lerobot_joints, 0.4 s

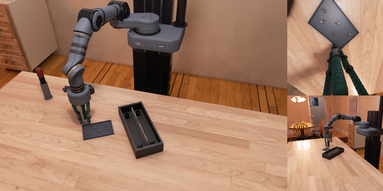R joints 74 -69 70 67 -13 49 -133, 569 -187 30, 0 0 -100, 90 44 0, 27. Torso joints 793. Base. Camera 1294 323 886, -74 -21 -64, -27 96 -1
{"j1.pos": 73.7, "j2.pos": -69.2, "j3.pos": 70.4, "j4.pos": 67.2, "j5.pos": -12.8, "j6.pos": 49.3, "j7.pos": -133.4, "grip.pos": 21, "t1.pos": 793.4, "forward.pos": 0.0, "left.pos": 0.0, "turn_left.pos": 0.0}

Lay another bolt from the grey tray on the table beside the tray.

{"j1.pos": 70.5, "j2.pos": -72.0, "j3.pos": 67.1, "j4.pos": 67.8, "j5.pos": -13.9, "j6.pos": 52.9, "j7.pos": -100.6, "grip.pos": 29, "t1.pos": 793.4, "forward.pos": 0.0, "left.pos": 0.1, "turn_left.pos": 0.0}
